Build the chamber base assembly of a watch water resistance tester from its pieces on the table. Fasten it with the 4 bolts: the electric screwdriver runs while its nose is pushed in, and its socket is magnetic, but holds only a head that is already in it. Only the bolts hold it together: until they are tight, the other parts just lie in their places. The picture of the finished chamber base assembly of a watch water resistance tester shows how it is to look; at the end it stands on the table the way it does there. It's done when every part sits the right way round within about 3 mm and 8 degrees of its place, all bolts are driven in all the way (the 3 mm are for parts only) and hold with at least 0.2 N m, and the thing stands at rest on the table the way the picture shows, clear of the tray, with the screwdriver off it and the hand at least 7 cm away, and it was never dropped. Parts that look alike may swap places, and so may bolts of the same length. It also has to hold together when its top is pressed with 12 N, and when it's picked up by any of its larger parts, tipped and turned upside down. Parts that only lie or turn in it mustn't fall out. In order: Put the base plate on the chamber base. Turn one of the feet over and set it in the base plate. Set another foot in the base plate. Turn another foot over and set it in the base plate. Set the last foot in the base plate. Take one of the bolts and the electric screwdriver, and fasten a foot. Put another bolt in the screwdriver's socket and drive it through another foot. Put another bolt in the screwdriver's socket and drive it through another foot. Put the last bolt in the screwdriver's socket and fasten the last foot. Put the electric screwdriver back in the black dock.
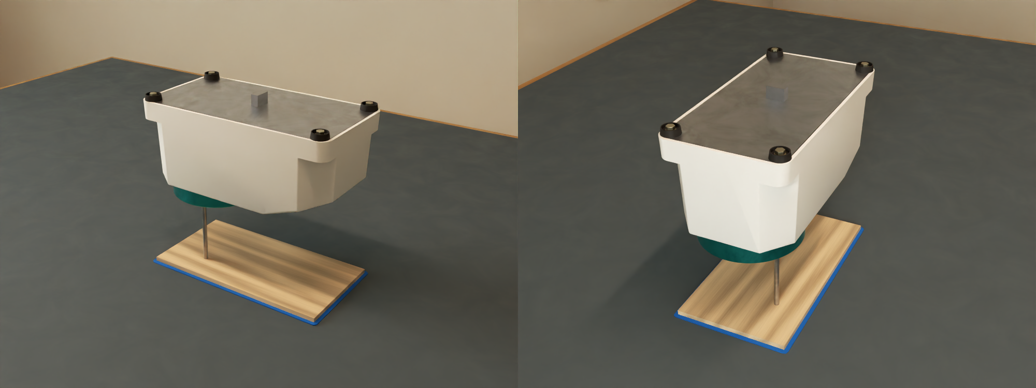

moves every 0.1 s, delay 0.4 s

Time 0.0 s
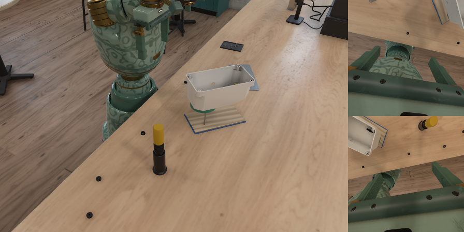C542 R488607442502600501450501413110e513585501 L523610532500600499452499413110e556559596

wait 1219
B500499500
B500491500
R499500500 L499500500 B500478500
B500466500
B500459500
B500459500
B500464500
B500474500
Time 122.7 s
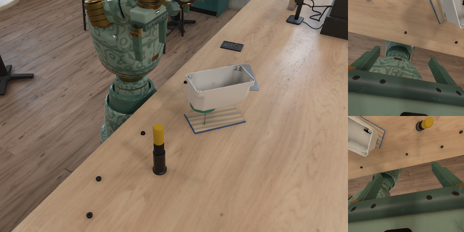C542 R485606437501600500450501413110e511585497 L520610527500600499452499413110e554559592

B500487500
hold
hold
L500499501
hold
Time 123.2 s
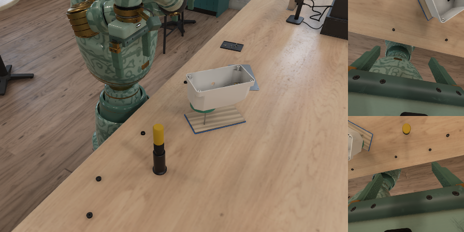C542 R476607420502600501450502413110e501585480 L511610511500600499452499413110e544559575

hold
R500499501
hold
hold
hold
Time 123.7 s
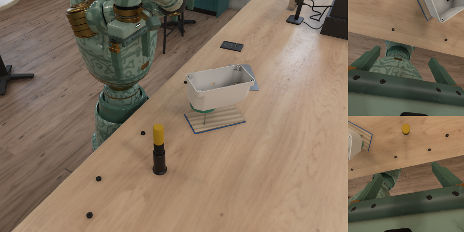C542 R475607420502600501450501413110e500585479 L511610510500600499452499413110e544559574

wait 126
L500500500500500500460
L503504503500500500460
L509510507500499500460
L517519513500498500460
L524528518500497500463
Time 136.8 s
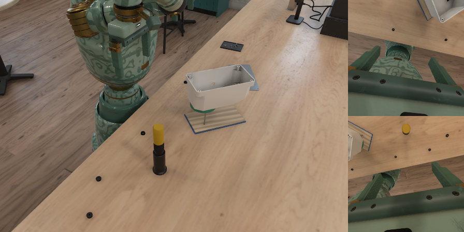C542 R475607420502600501450501413110e500585479 L511610511500600499452499413110e544559574

L529534522500497499500
L530537523500497499500
L530538522500496499500
L530537521500496499500e518531525
L531535521500496499500
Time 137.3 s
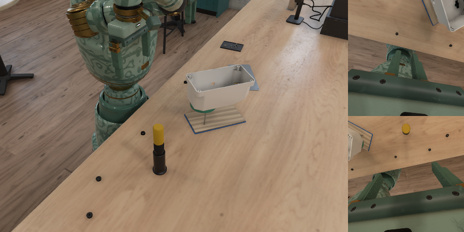C542 R475607420502600501450501413110e500585479 L520620517500600499455499411024e550564580

L532535520500495499500
L533534519500495499500
L533534518500495499500
L533534518500495499500
L533535518500494499500
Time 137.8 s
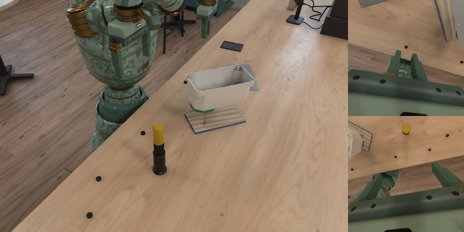C542 R475607420502600501450501413110e500585479 L535639528501600499460499408024e560580595

L534536517500494498500
L535538518500494498500
L536536516500493498500
L537534513500492498500
L537533510499491498500
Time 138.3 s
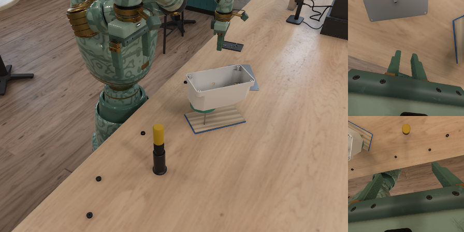C542 R475607420502600501450501413110e500585479 L555660539502600499471500404024e563595608

L538532508499489498500
L535527502499488498500
L529521495499488497500
L518515490499490497500
L507511489499493498500
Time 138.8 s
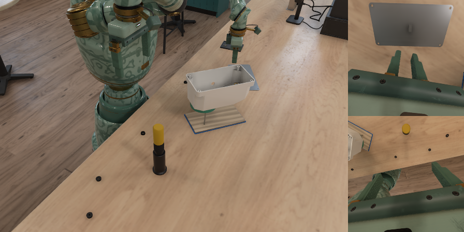C542 R475607420502600501450501413110e500585479 L574680547505600500485500401024e563608616

L502506492499496499500
hold
hold
hold
hold
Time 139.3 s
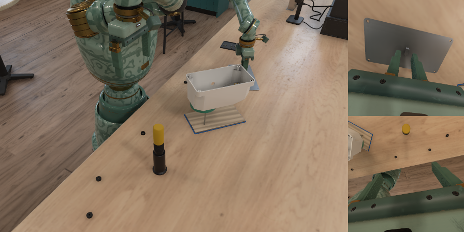C542 R475607420502600501450501413110e500585479 L585690544508600500503500400024e564614611

hold
hold
hold
hold
hold
hold
hold
hold
L499500500
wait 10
L500504501
L500510501
L499512501
L498511501
L499509501
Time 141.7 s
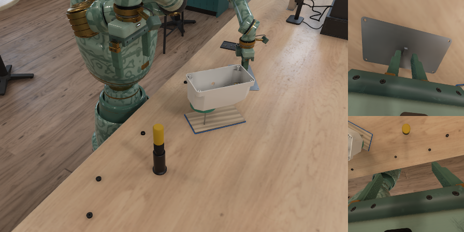C542 R475607420502600501450501413110e500585479 L585690543508600499503499400024e564615610

L500508501
L499505500
hold
hold
L500499500500500500476
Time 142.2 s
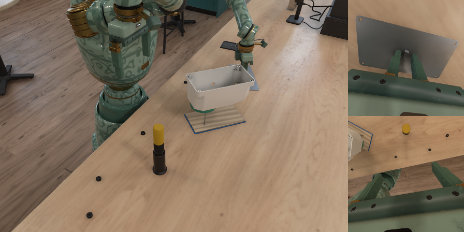C542 R475607420502600501450501413110e500585479 L585696544508600500503499400024e564618609

hold
hold
hold
hold
hold
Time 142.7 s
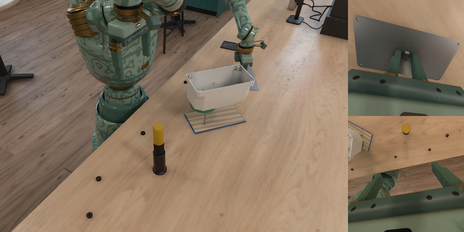C542 R475607420502600501450501413110e500585479 L585697544508600500503499400022e564619609

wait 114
R499500500500500500460 L500498501
R497501497499498501460 L499491501
R495503493498496502460 L499481501
R491509489497492503460 L498467499500501500500
R488515484496488504460 L498456498500502500500
R485522479495485506488 L495449494500503500500
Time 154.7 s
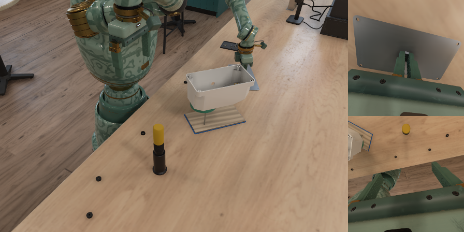C542 R475607420502600501450501413110e500585479 L585697544508600500503499400008e564619609

R483527476494483507500 L491445489500505500500
R482529473495482508500 L487446484500508500500
R481528471495483509500 L484450481500510501500
R482528471495483509500 L482456476500512501500
R484529473495483509500 L480461471500514500500
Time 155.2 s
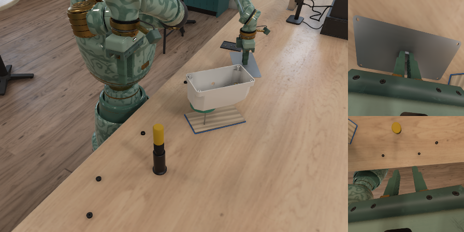C542 R471613413495600494466493406029e501594473 L584680543508600499501499400008e564610611

R485530474496483509500 L478466466500516500500
R485531474496483510500 L477469462500517500500
R484532475497484510500 L477473460500518500500
R483533475497484510500 L477477460500520500500
R484533475497485511500 L476481459500520500500
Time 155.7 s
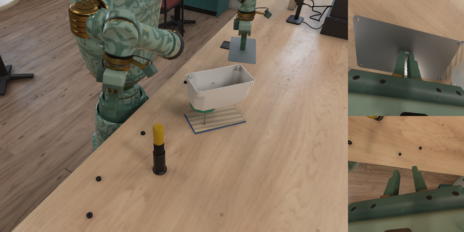C542 R461631396482596481504481402029e499615463 L575653529507600498478499403008e564597604

R485532475498485511500 L475485457499520500500
R486531476498486510500 L475491455499521500500
R486532477498486510500 L476496454499522500500
R486534478499487511500 L478498453499521500500
R486535479499488511500 L481498453499521499500
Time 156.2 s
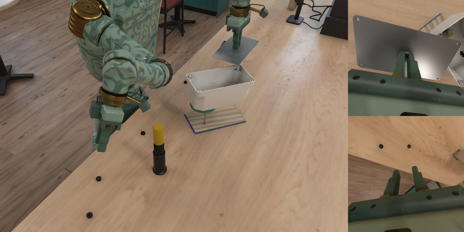C542 R453649382470590469537481409029e490637457 L562641507505600496445500417008e562590583

R487535481499488510500 L482500453499521499500
R487536482500489510500 L482503456499519499500
R489535483500491509500 L486507465498515499500
R491535484500492507500 L490510474498512499500
R494530489499494505500 L495510486499507499500
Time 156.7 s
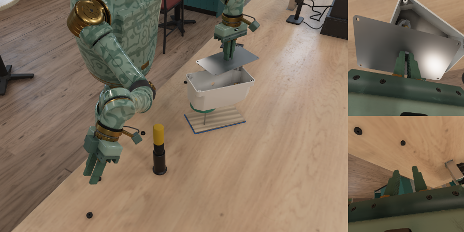C542 R446665371462584461559489420029e475656455 L552640484503600494418499443008e553592558

R496525494499496504500 L497508496
R498518498 L499505501499501500500
R499512500500499500500 L500504503
R500507500 L500502502500500500500
hold
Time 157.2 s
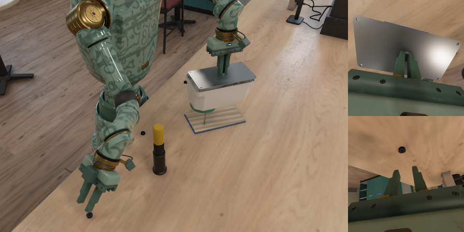C542 R441683362456577454572500431029e461667455 L545644466502600493406499466008e541598542

hold
hold
hold
R499499501
hold
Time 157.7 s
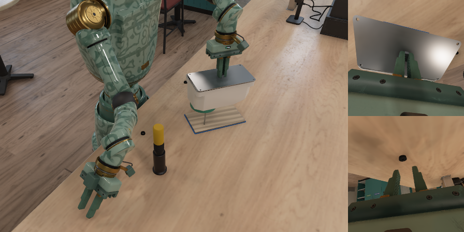C542 R440690361456577453573501432029e459669456 L545647466502600492406499467008e542599543

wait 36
R500500501 L499498501
R500506501 L498499503
R501511502 L498501505
R501511502 L498502506499500500500
R501510502 L498501506
R500508502 L499501505499500501500
R500506501 L499501503
L499501501
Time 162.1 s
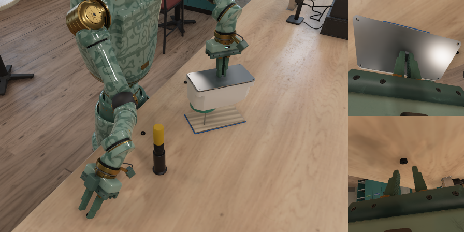C542 R441692361456577453573501432029e458670457 L545647467502600492406499467008e543600544

R499500500 L500500501
hold
L500499502
hold
L500499501501500499500
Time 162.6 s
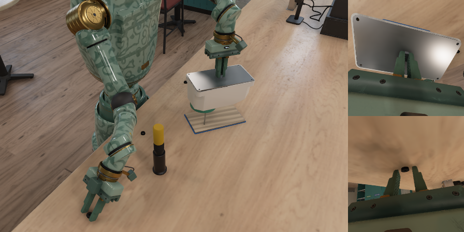C542 R441696362456577453573501432029e457671458 L544649469501600491406498467008e546601546

L500500501
R499500500500500500471 L499500501501500500500
L499499500
hold
hold
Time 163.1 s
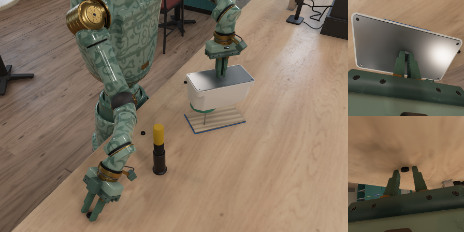C542 R441696362456577453574501432029e457671458 L544649469502600491406499467008e546601546

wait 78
L500499500
hold
hold
hold
hold
hold
hold
